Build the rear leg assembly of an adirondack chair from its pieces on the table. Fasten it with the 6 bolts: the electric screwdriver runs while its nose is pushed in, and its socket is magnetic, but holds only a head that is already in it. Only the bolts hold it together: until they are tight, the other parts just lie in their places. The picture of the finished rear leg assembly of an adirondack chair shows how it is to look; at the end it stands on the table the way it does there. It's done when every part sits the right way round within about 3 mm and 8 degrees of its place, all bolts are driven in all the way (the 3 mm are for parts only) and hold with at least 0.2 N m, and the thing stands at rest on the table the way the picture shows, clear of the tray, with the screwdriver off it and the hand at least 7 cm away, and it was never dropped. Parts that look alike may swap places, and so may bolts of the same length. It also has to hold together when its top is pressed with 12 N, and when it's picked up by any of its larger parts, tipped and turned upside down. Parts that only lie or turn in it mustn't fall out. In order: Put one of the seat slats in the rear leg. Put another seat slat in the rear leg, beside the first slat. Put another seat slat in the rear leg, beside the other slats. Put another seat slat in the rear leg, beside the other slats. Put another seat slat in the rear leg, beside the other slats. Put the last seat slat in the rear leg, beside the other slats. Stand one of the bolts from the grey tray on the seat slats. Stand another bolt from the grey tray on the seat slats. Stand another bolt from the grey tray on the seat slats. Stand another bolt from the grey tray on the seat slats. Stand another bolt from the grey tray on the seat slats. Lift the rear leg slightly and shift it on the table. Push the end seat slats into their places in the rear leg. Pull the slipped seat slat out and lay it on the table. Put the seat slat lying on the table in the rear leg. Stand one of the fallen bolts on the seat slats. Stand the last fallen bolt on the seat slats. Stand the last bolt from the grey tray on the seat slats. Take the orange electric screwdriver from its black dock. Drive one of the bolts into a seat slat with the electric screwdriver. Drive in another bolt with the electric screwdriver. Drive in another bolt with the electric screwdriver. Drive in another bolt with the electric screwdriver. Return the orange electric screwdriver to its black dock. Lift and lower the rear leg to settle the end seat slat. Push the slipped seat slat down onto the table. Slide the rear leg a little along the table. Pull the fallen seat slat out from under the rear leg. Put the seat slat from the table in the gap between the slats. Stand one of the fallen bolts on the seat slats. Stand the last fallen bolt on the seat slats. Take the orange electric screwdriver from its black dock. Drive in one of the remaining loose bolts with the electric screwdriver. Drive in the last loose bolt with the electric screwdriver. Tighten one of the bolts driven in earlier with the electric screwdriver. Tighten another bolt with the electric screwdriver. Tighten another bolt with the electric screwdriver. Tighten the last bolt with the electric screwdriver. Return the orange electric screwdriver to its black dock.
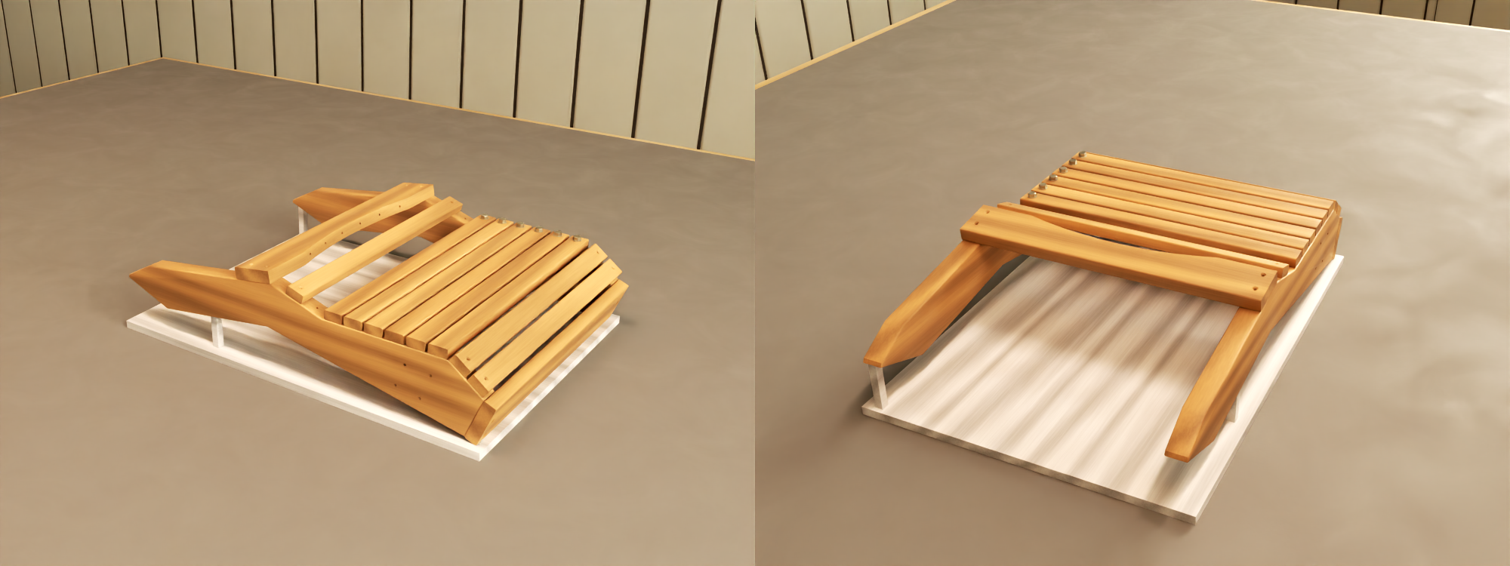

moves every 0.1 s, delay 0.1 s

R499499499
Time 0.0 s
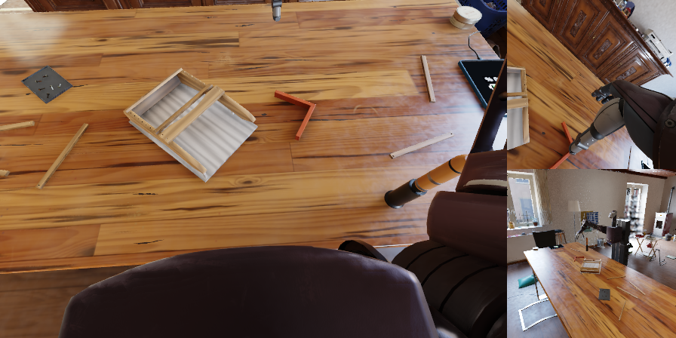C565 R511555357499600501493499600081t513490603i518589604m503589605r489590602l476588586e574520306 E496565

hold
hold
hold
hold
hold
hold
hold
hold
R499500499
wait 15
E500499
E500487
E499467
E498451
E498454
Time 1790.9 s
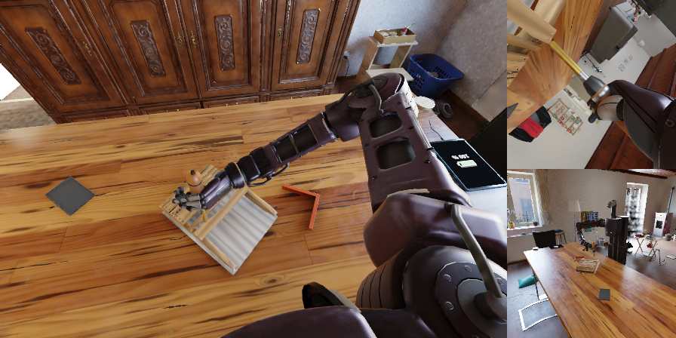C554 R460613318402507519482517403000t515558595i518564605m504536602r490550601l477574592e555559326 E476553

hold
hold
Rt504523479
hold
hold
hold
Rt504522480
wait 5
Rm501494496
hold
hold
Rm501495498
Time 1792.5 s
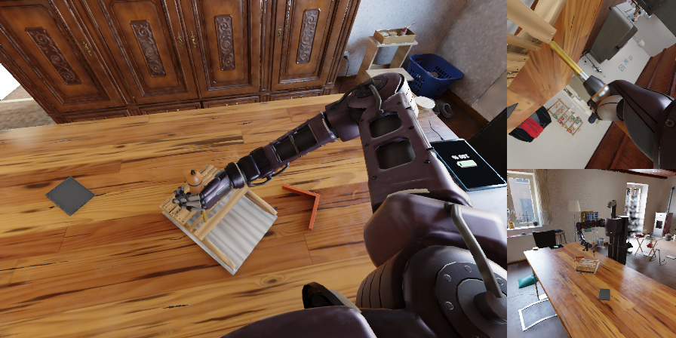C554 R460613318402507519482517403000t516559594i518564605m504535601r490550601l477574592e555559326 E476553

R498499499
R496499501
R490497506501501499500m501495497
R482496512501502498500
R473494517502502497500
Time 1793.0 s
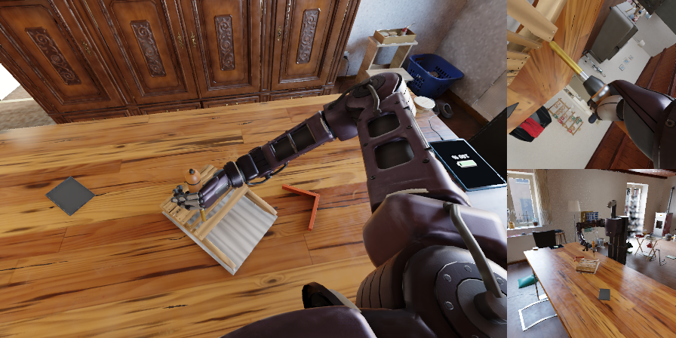C554 R459613319402507520482517403000t516559594i518564605m503535602r490550601l477574592e554559326 E476553

R467493521502503496500
R463492523502504496500
R463492524502504496500
R466494523502503497500
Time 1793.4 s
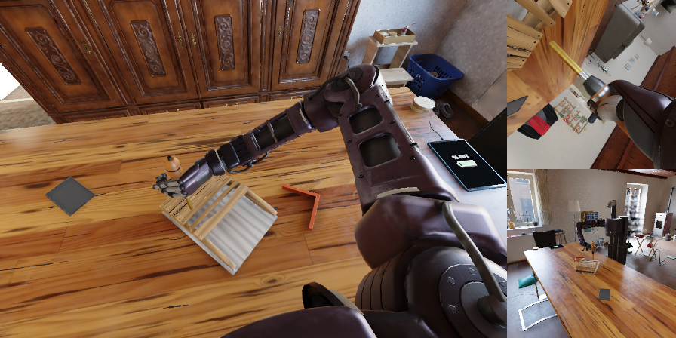C554 R447611327403510523479520404000t516559594i518564605m504535601r490550601l477574592e543557328 E476553

R471498521502503497500
R480507513
R489514506
R497520501500501499500
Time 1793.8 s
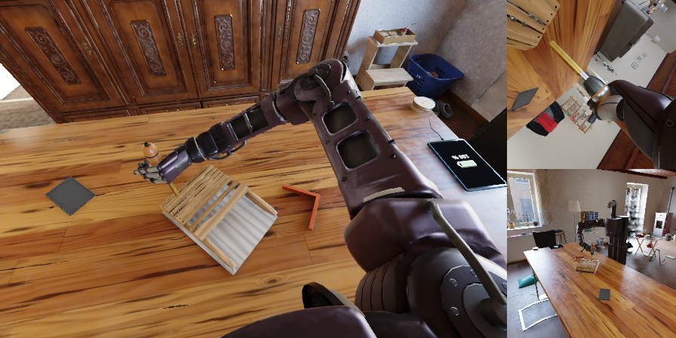C554 R436610335404513527477523406000t516559594i518564605m504535601r490550601l477574592e532556328 E476553

R500521499
R500518498t503522481
R499513497
R499507498
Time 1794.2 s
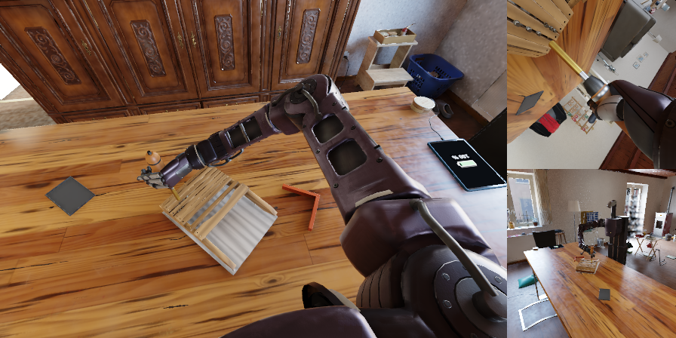C554 R435618336405513527476523406000t516559594i518564605m504535601r490550601l477574592e529562327 E476553

R500504498t503523480
hold
hold
Rt504523479l500501500
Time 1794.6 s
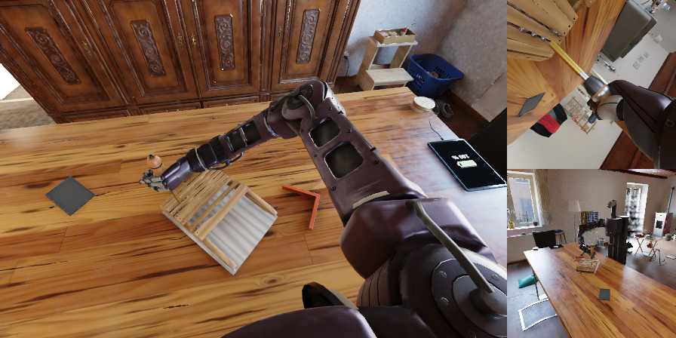C554 R435621336405513528476523406000t515558595i518564605m504535601r490550601l477574592e528564327 E476553

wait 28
Rl501500500
hold
hold
hold
hold
hold
hold
hold
hold
hold
hold
Rt504523479
hold
hold
hold
hold
hold
hold
hold
hold
Rm501496498l500501500
hold
hold
hold
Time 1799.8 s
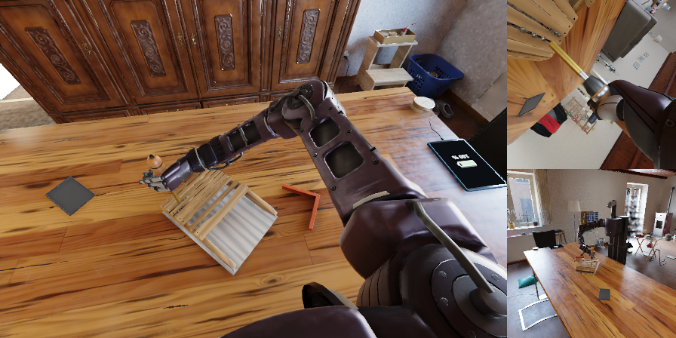C554 R435621336405513528476523406000t516559594i518564605m503535601r490550601l478575591e528564327 E476553

hold
hold
hold
hold
hold
hold
Rl499500500
hold
hold
hold
hold
Rl501502499
hold
hold
hold
hold
hold
Rl499503499
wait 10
Rl501501500
hold
hold
hold
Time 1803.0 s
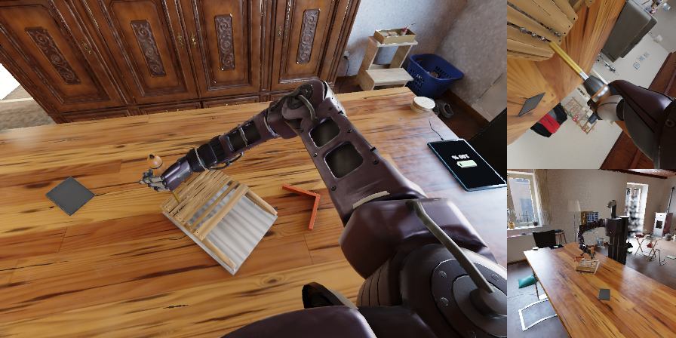C554 R435621336405513528476523406000t516559594i518564605m503535601r490550601l477576591e528564327 E476553

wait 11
R499500499
R498502501
R497505502
R497504501t503523478
hold
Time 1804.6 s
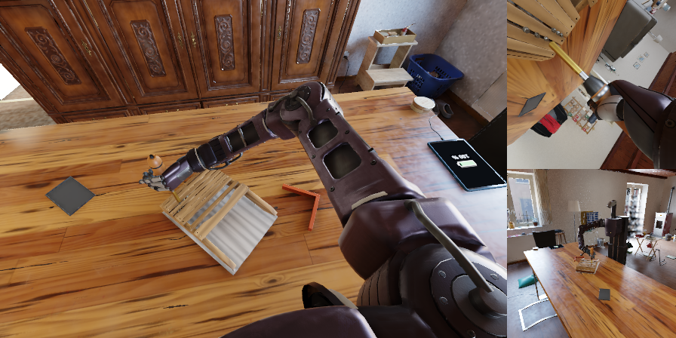C554 R434622337405513528476523406000t516559594i518564605m503535601r490550601l477576591e527565327 E476553

hold
Rt504523479
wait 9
Rl499500500
Rm501495498
hold
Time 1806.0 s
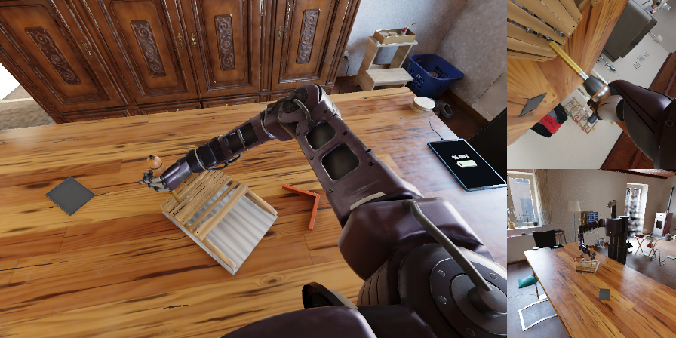C554 R434622337405513528476523406000t515559594i518564605m503535601r490550601l477576591e526565326 E476553

Rt504524478i499490499m501494497l500497501
Rm501493496
hold
hold
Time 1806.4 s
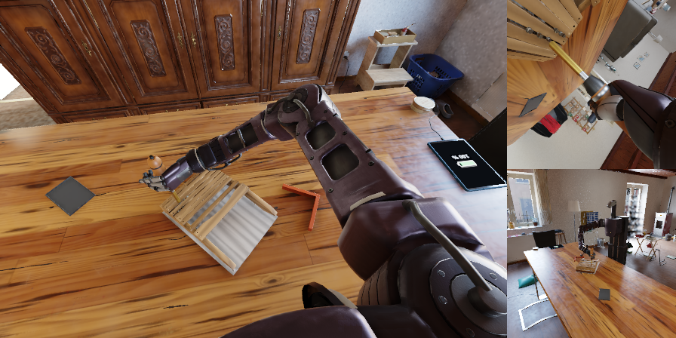C554 R434622337405513528476523406000t515559594i517564605m504536602r490550601l476573592e526565326 E476553

Rl500501500
hold
hold
Rl501500500
hold
hold
hold
Rm501494497
hold
hold
hold
Ri501490499l500501500
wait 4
Rt504524478
hold
hold
hold
Rm501494496
hold
hold
Rm501495498
hold
hold
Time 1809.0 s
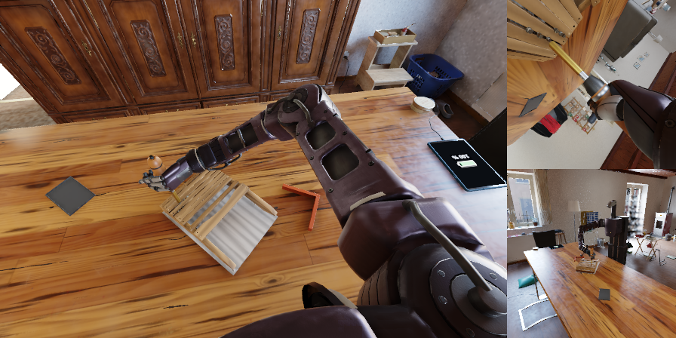C554 R434622337405513528476523406000t515559594i518564605m504535601r490550601l477575592e526565326 E476553

hold
Rm501494496
hold
Rl500501500
Rm500495498
Rm500496498
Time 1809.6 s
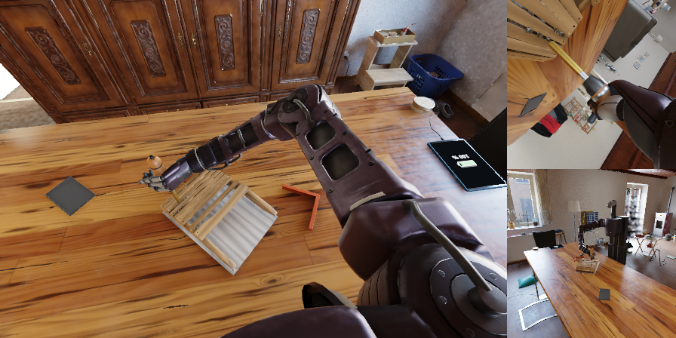C554 R434622337405513528476523406000t515559594i518564605m504535601r490550601l477575592e526565326 E476553

hold
Rm500494497
hold
hold
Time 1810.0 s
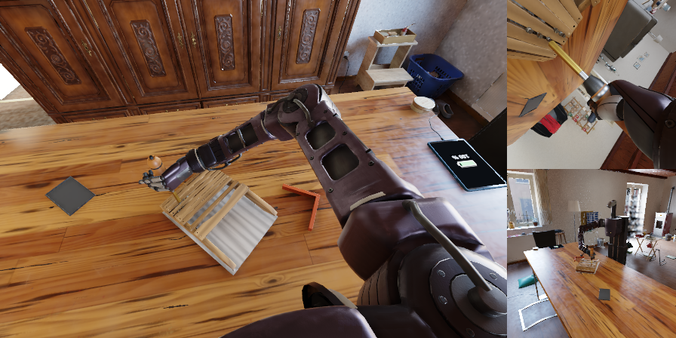C554 R434622337405513528476523406000t516559594i518564605m504536602r490550601l477576592e526565326 E476553

hold
hold
hold
hold
hold
hold
hold
Rt504523478
Rl501501500
hold
Rt504523479
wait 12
Rt503523479m501494496
Rl499502499
hold
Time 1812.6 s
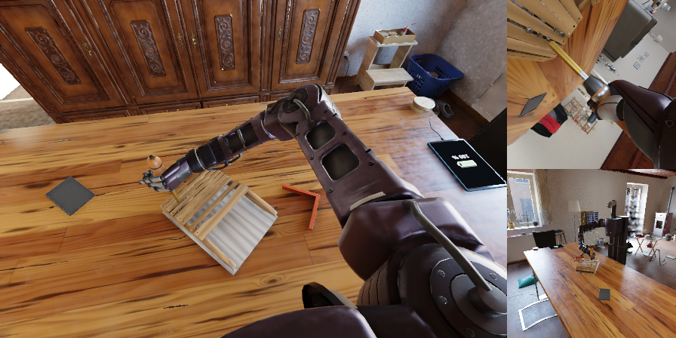C554 R434622337405513528476523406000t516559594i518564605m504535601r490550601l477576591e526565326 E476553

hold
Rm501495498
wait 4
Rl500503499
Rt504522480
hold
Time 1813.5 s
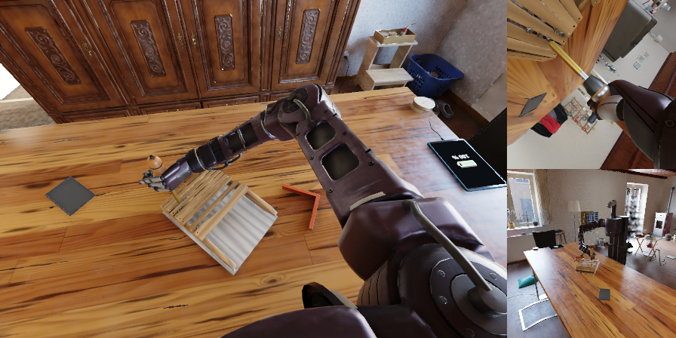C554 R434622337405513528476523406000t516559594i518564605m504535601r490550601l477576591e526565326 E476553

Rl500502499
Rl500502499
hold
Rl500502499
hold
hold
hold
hold
Rt503522480
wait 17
Rl499502499
hold
hold
Rl500502499
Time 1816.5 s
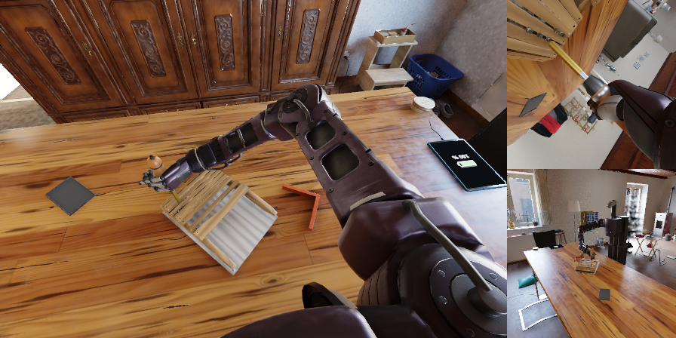C554 R434622337405513528476523406000t516559594i518564605m504535601r490550601l477576591e526565326 E476553

hold
hold
Rm501494496
hold
Rm501494497
Rm501495498
Ri499490499
hold
Rm501494496
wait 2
Rm501495498
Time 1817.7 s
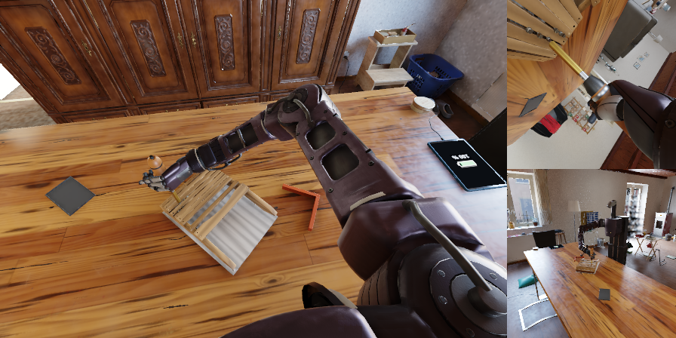C554 R434622337405513528476523406000t516559594i517564605m504535600r490550601l477577591e526565326 E476553

hold
hold
Rm501494497
hold
Rm501494496
hold
hold
Rm500495498
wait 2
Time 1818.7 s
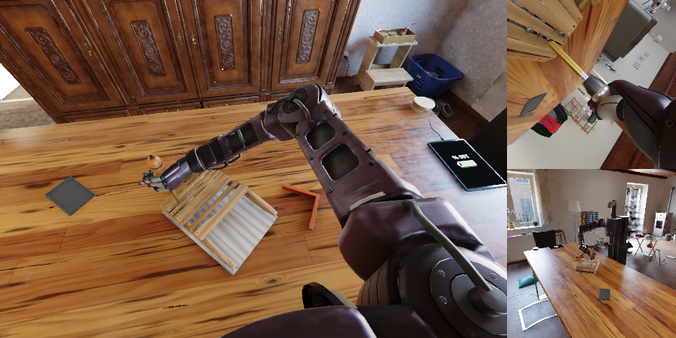C554 R434622337405513528476523406000t516559594i517564605m504535601r490550601l477577591e526565326 E476553

hold
Rt503522481
Ri500491499
Rm500494496
Rt503522480
Rl500502499
hold
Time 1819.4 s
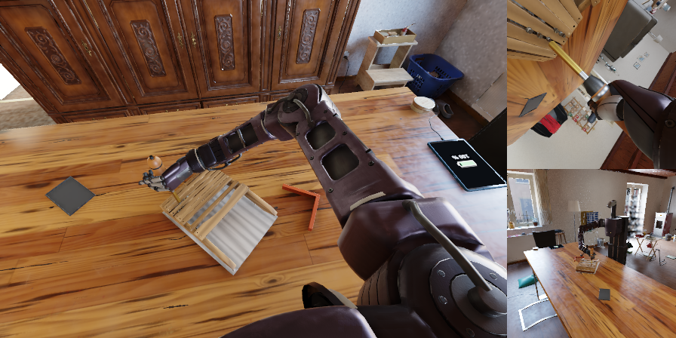C554 R434622337405513528476523406000t516559595i517563605m504535601r490550601l477578591e526565326 E476553

Rm500495498
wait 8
Rm500494496
hold
hold
hold
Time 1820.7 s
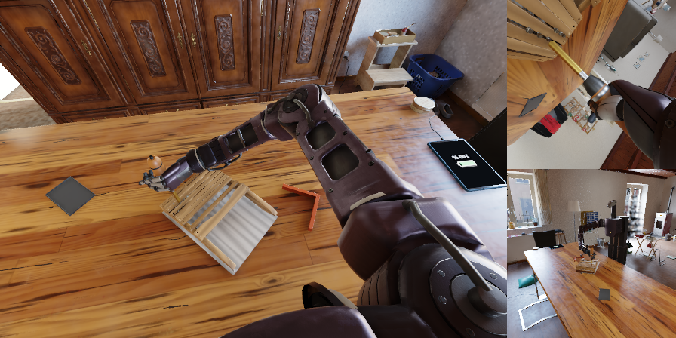C554 R434622337405513528476523406000t516559594i517564605m504535601r490550601l477578591e526565326 E476553

Rm500495498
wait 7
Rm500494496
hold
hold
Rm500495498
hold
hold
Ri501491500m500494497
Rm500494496
Ri500490499
hold
Rm500495498
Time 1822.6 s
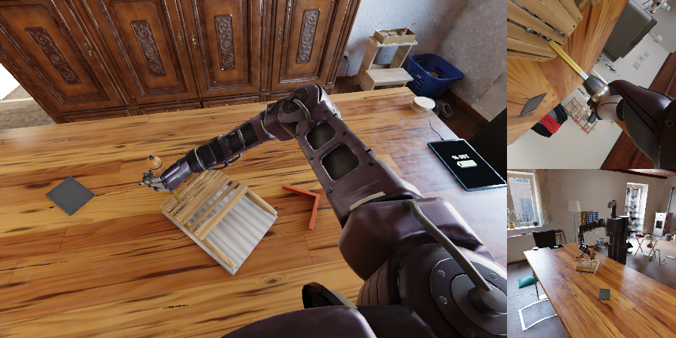C554 R434622337405513528476523406000t516559594i518564606m504535601r490550601l477579590e526565326 E476553

hold
Ri500491499
Rm500494496
hold
hold
Rm500495498l501501499
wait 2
Rm500494497
hold
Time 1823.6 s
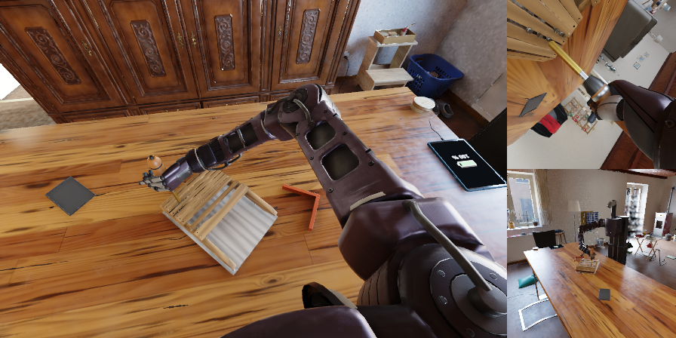C554 R434622337405513528476523406000t516559594i518564605m504535600r490550601l477577591e526565326 E476553

Rm500494496
Rl499502499
hold
hold
Rm500495498
Rl500502499
hold
hold
Rm500494496
Rt503521481
hold
Rm500495498
hold
hold
hold
Rm500494496
hold
hold
hold
Rm500495498
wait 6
Rl500502499
hold
hold
hold
hold
hold
Rm500494496
hold
Rt503521482
Rm500495498
hold
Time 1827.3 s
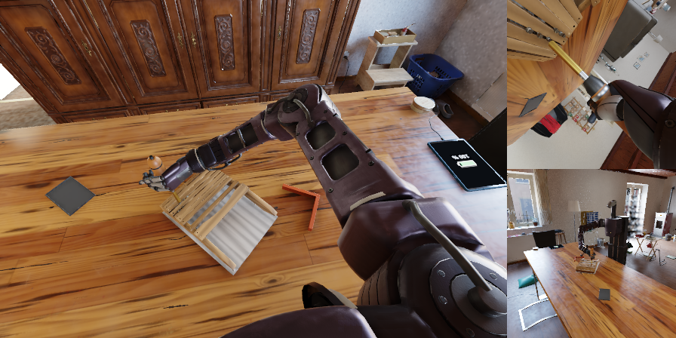C554 R434622337405513528476523406000t516559594i518563605m504535601r490550601l477577591e526565326 E476553

Rt503522481
hold
hold
hold
hold
Rl499502499
hold
hold
Rm500494496
hold
Rl500502499
Rm500495498
Rt503522480
hold
hold
Rm500494496
hold
Rt503521481
Rm500495498
hold
hold
Rm500494497
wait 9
Rm500494496l501502499
Rt503521482
hold
hold
Rt503522481m500495498
Rl499503499
hold
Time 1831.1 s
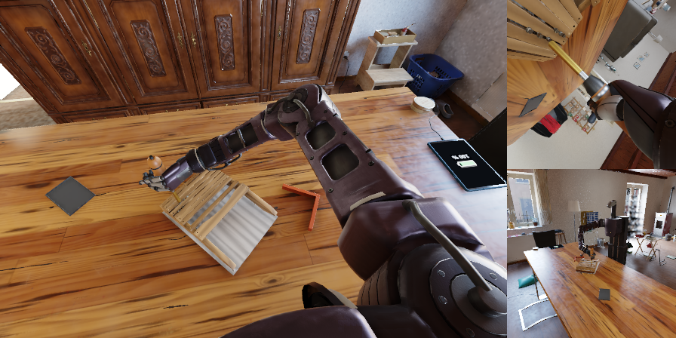C554 R434622337405513528476523406000t516559595i518563605m504535601r490550601l478577591e526565326 E476553

hold
Rl500502499
Rt503522480m500493496l500497501
hold
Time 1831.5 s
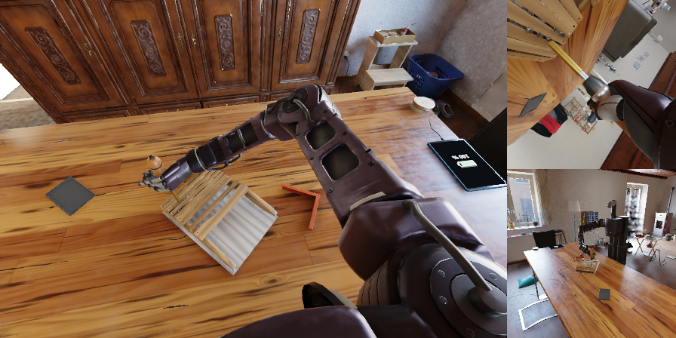C554 R434622337405513528476523406000t516559595i518563605m504535602r490550601l477579590e526565326 E476553

hold
Ri500490499l500499500
Rl500501500
Rt503521481
Rm500494497l500503499
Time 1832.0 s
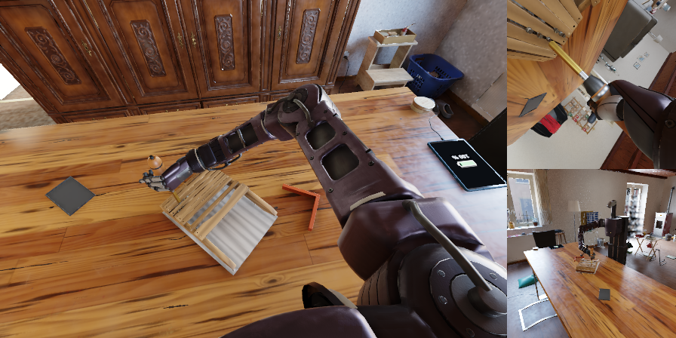C554 R434622337405513528476523406000t516559594i518563605m504535601r490550601l477574592e526565326 E476553

hold
Rt503521482
Rl501501500
hold
hold
Ri499491499m500494497
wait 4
Rl500501500
hold
hold
Rl500502499
hold
hold
hold
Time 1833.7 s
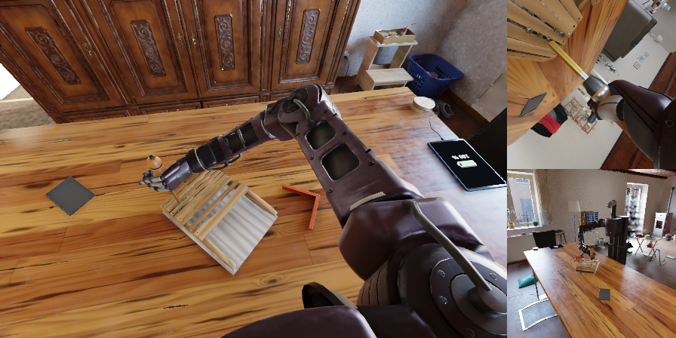C554 R434622337405513528476523406000t516559595i517563605m504535602r490550601l477576591e526565326 E476553

hold
Rm500494497
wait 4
Rl500503499
Rt502521482
Rl500503499
Rl501503499
Rt503522481m500493495l500497501
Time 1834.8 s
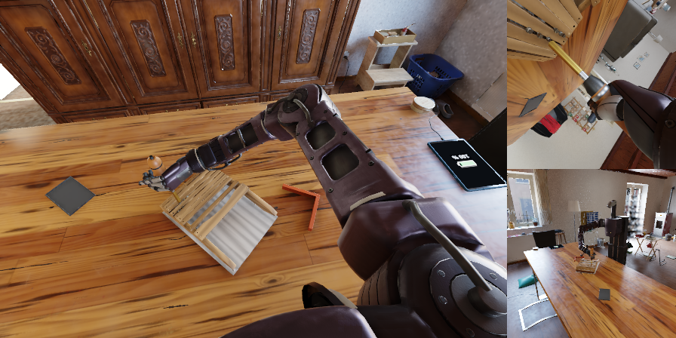C554 R434622337405513528476523406000t516559594i517563605m504536602r490550601l477579590e526565326 E476553

Rl500497501
hold
Ri500490499m500495497l500499500
Rm500495498
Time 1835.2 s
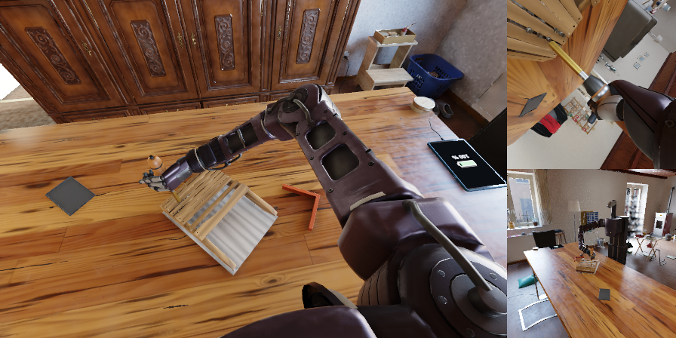C554 R434622337405513528476523406000t516559595i517563605m504534600r490550601l477573592e526565326 E476553

Rt503521481m500496498
Rl500503499
hold
Rt503520483
Rm500495498
hold
Rl501502499
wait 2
Rl500503499
Rt502520483
hold
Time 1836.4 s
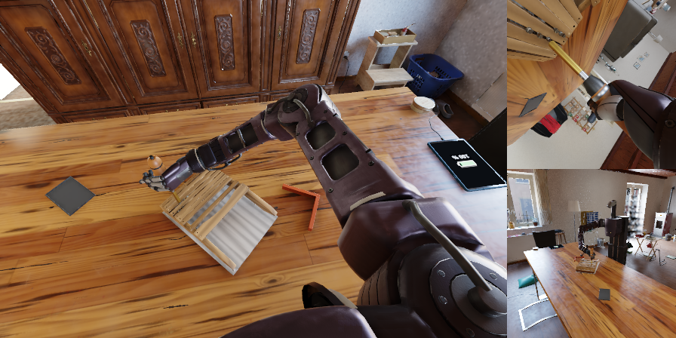C554 R434622337405513528476523406000t516559594i518563605m504536602r490550601l478575592e526565326 E476553

hold
Rm500495497
hold
hold
Rm500496498
Rl500502499
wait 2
Rt502520484
hold
Ri500491499
Rt502521483m500496499
Rl500503499
hold
Rm500494497l501503499
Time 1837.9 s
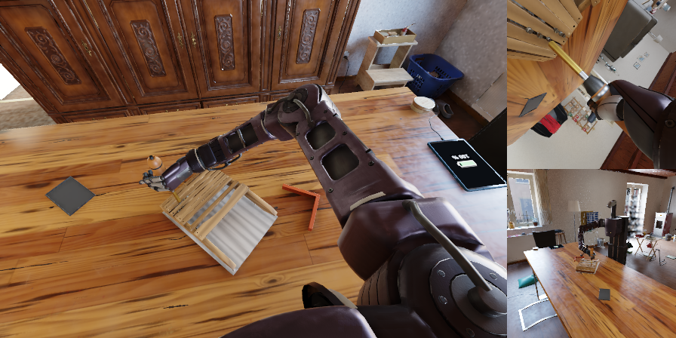C554 R434622337405513528476523406000t516558595i518563605m504537603r490550601l478576591e526565326 E476553

Rt503521482l501503499
Rl501503499
Rt504522480m500492494l499498501
Rt503522481m500492495
hold
Rt503521482i500490499m500495497l501499500
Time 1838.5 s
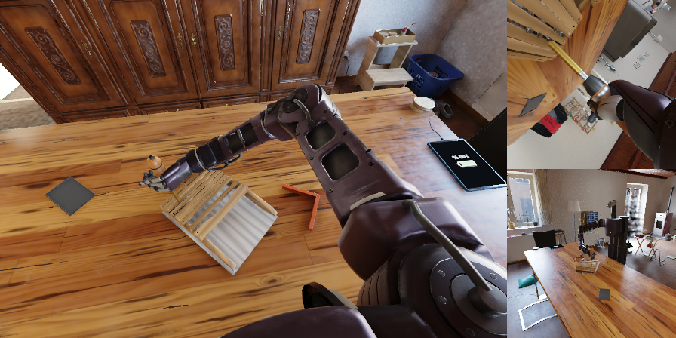C554 R434622337405513528476523406000t516559594i518563605m504535601r490550601l477578591e526565326 E476553

Rl502499500
Rm500495497
Rm500495498
hold
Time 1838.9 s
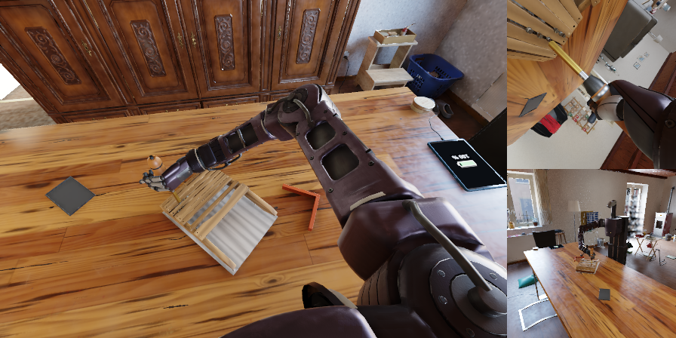C554 R434622337405513528476523406000t516559595i518563605m504536602r490550601l478574592e526565326 E476553

hold
hold
Rt503521482
hold
Rl500502499
hold
Rl500503499
hold
Rt503521483m500495498
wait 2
Ri499491499
hold
Rl501502499
hold
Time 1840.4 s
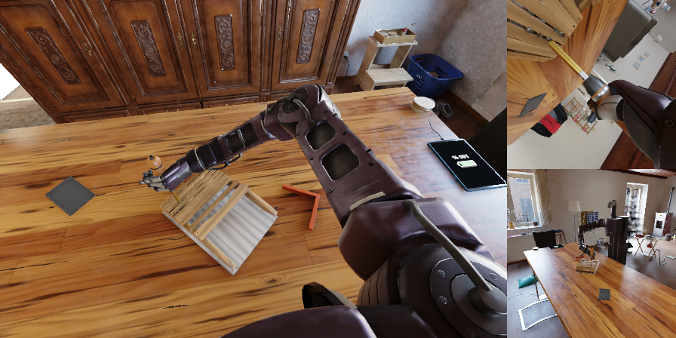C554 R434622337405513528476523406000t516558595i517563605m504536602r490550601l478576591e526565326 E476553

hold
hold
Rl500502499
hold
Rt502521482
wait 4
Rt502520483
hold
Rl499503499
hold
Rt502520484
Rl500503499
hold
Rl501503499
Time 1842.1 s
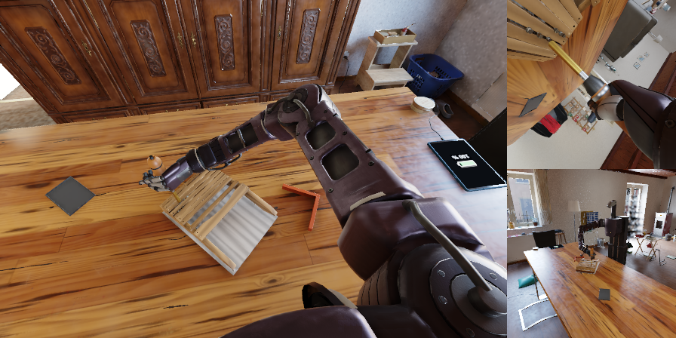C554 R434622337405513528476523406000t515558595i517563605m504536602r490550601l477578591e526565326 E476553

Rl501503499
Rt504522481m500492495l500497501
Ri501491499l499498501
Rl499497501
Rt503521482m500494497l501499500
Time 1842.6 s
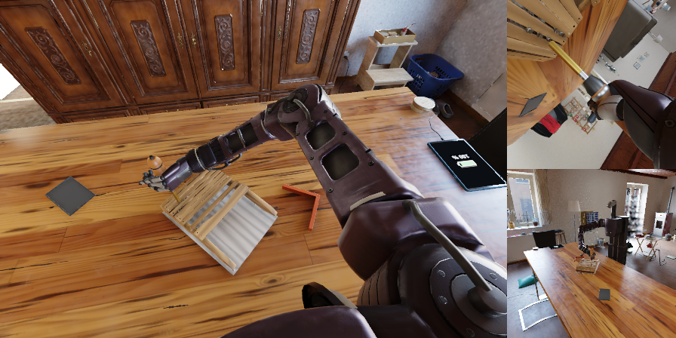C554 R434622337405513528476523406000t516558595i517563605m504535602r490550601l477576591e526565326 E476553

Rl502498501
R500499499499500500500t503522481m500494496l500496501
R501499500t502521482m500494497l501497501
R501499500498500501500l501499500
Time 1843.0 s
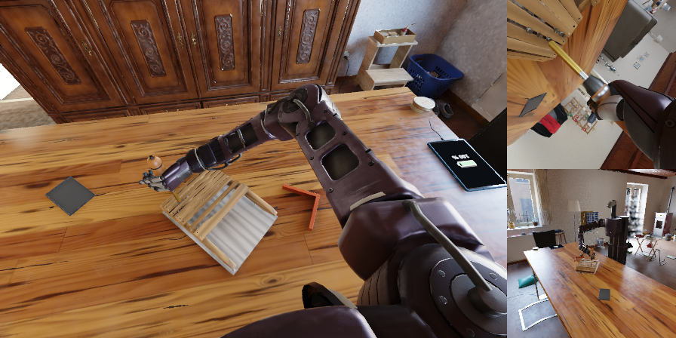C554 R434622337405513527476523406000t516558595i518563605m504535602r490550601l478575592e526565326 E476553

R501499500498500501500i499490499l501503499
R501499499498500501500
Rm500494496
Rt503521482
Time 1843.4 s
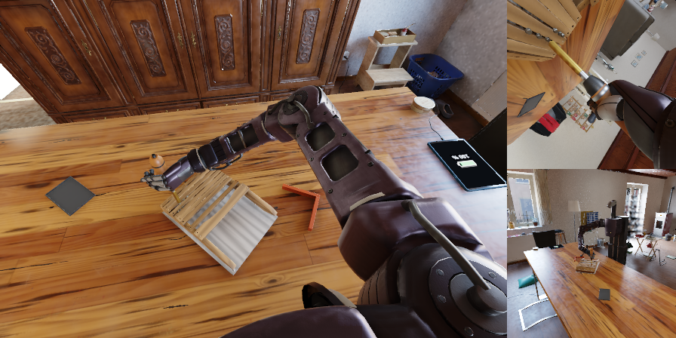C554 R435622337405512527476520405000t516559595i518563605m504536602r490550601l478573592e527566326 E476553

hold
Rm500495498
Rm500496498
hold
hold
hold
hold
Rl500502499
hold
hold
Rm500496498
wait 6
Rt502520483m500496499l501503499
hold
Ri500491499
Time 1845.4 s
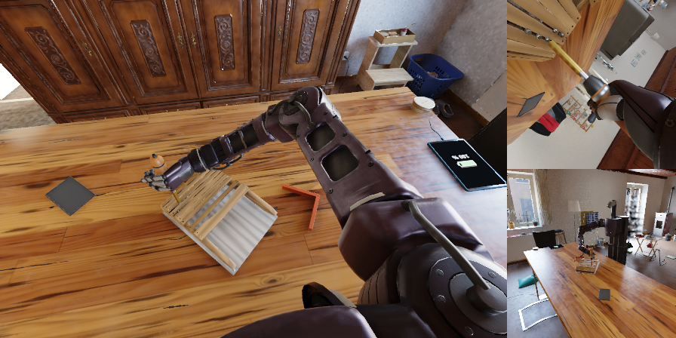C554 R435622337405512527476520405000t516559595i518563605m504536602r490550601l478574592e527566326 E476553

Rm500494497
Rl500501500
hold
hold
hold
Rl501501500
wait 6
Rt502520484
hold
Rm500494496
Rt502521483
hold
Rm500495498
Rt503521482m500496498
hold
hold
Rm500495498
Rt502520483
hold
Rm500494497l500502499
hold
hold
hold
